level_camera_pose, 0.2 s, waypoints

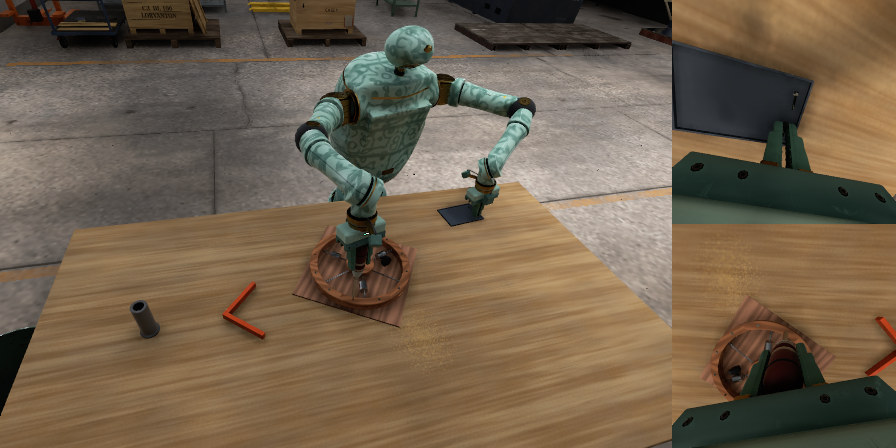R 101 674 618, 6 99 -9, -87 0 -50, 35. L 589 854 1060, 12 99 5, 92 -13 38, 6. Base. Camera 1631, 4 66 75, 100 -6 0
R525668404506599491413500450035 L647714515512599505592487538006 B500500500

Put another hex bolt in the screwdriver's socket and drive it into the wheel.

R525668404506599491413500450025 L646713515511599505592487538007
